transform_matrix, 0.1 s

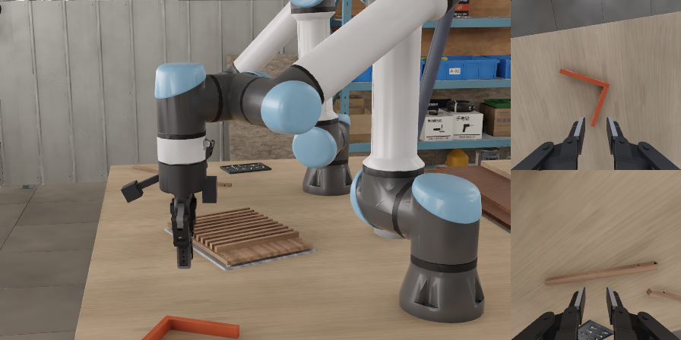R 434 -536 71, -16 -22 -96, 82 -58 -1, 30. L 522 469 151, 0 -1 -100, -14 -99 1, 31. Camera 569 1569 539, -14 -96 -23, -99 15 0
right matrix: 0.556 0.815 -0.163 0.434 0.785 -0.579 -0.220 -0.536 -0.274 -0.006 -0.962 0.071; gripper: 0.030
left matrix: 0.990 -0.143 -0.003 0.522 -0.143 -0.990 -0.006 0.469 -0.002 0.007 -1.000 0.151; gripper: 0.031

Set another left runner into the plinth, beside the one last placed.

right matrix: 0.568 0.808 -0.158 0.443 0.777 -0.589 -0.223 -0.540 -0.273 0.004 -0.962 0.070
left matrix: 0.990 -0.143 -0.003 0.522 -0.143 -0.990 -0.007 0.469 -0.002 0.008 -1.000 0.151
